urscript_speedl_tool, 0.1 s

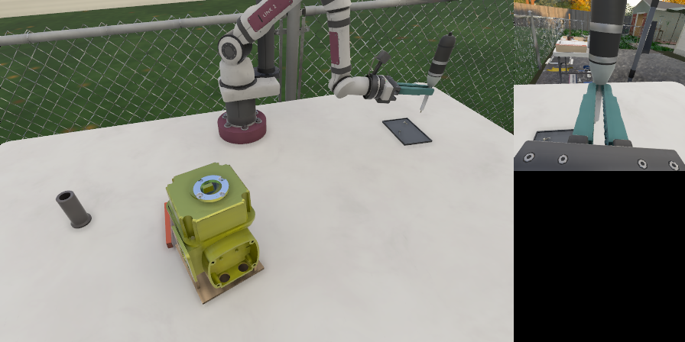R 463 373 759, 99 10 1, 1 0 -100, 9. Camera 561, -2 65 76, 100 4 0

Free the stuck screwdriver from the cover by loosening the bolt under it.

speedl(in_tool([0.044, 0.097, -0.087, 0.00, 0.00, 0.00]), a=5)
rq_move(255)
